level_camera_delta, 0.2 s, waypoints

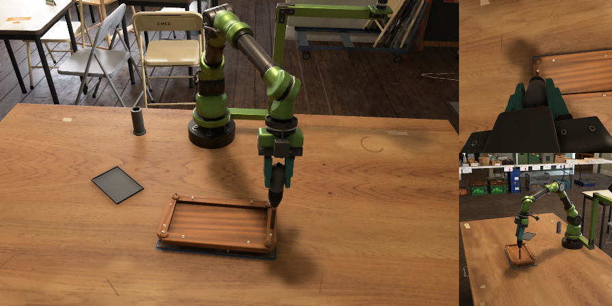R 117 605 675, 0 97 -24, -100 0 2, 35. Camera 830, 1 61 79, 100 -1 0

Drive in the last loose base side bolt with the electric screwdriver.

R504490531500497500490
